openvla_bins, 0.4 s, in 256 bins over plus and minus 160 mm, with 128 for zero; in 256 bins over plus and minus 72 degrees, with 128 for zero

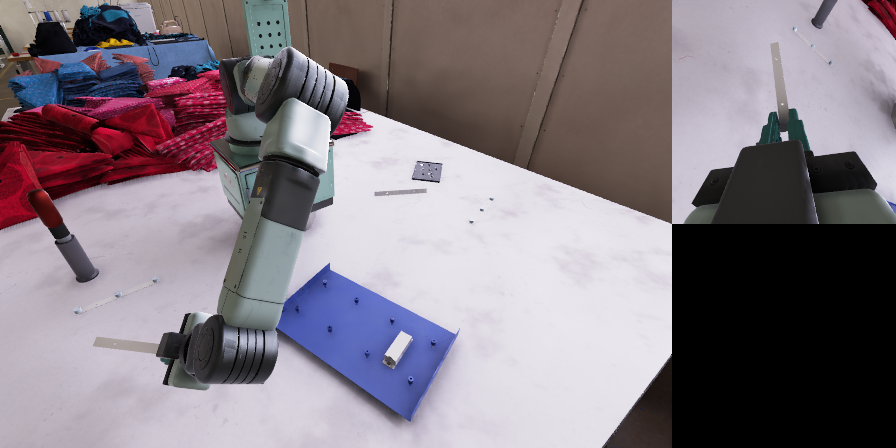R -260 204 534, -66 27 70, 12 -88 46, 15. Camera 553, -3 -82 -58

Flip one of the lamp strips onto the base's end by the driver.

119 108 118 166 113 92 31
